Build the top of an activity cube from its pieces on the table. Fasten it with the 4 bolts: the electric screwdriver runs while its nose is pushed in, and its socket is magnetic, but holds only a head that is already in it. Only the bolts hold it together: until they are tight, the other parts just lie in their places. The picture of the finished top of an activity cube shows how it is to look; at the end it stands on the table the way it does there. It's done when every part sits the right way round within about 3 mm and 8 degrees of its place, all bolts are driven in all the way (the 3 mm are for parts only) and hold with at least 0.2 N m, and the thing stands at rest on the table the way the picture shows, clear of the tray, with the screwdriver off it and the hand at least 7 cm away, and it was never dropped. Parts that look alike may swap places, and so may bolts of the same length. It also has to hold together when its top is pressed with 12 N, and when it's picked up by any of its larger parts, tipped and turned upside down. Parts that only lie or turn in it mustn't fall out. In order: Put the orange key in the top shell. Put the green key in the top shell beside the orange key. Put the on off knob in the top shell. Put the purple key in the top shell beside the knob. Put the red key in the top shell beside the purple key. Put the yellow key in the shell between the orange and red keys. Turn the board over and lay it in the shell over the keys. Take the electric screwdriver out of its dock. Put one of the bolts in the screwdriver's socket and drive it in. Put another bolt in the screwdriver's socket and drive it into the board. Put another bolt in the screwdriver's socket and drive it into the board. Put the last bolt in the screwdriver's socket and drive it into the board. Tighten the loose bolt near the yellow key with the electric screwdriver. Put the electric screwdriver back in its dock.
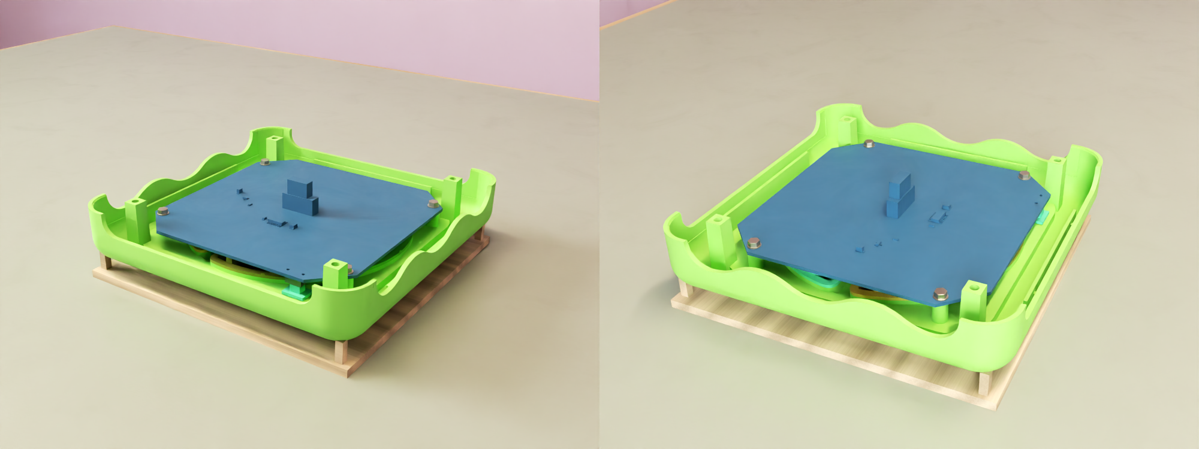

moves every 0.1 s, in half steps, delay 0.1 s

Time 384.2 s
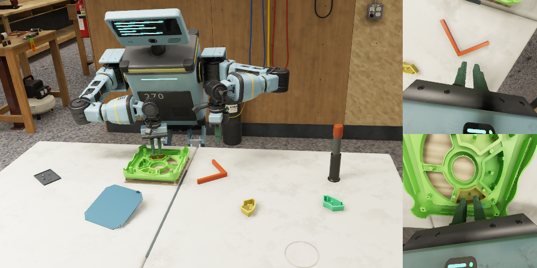C526 R440705640500600500400500491016e364655650 L509684615501600500522499598016e575635653

R502424500
R500436502500500498500
R500452502
R498468500
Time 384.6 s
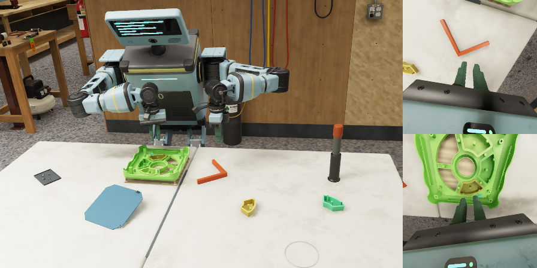C526 R441689640501600500400501491016e364647648 L509684615501600500522499598016e575635653

R500484500
R500494500
hold
hold
hold
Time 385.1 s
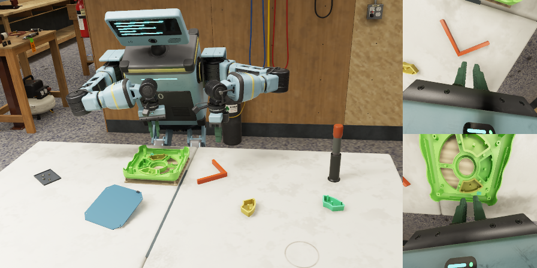C526 R440686640501600500400501491016e364644648 L509684615501600500522499598016e575635653

hold
B502501500
B510505500
B522511500
B535517500
B546522500
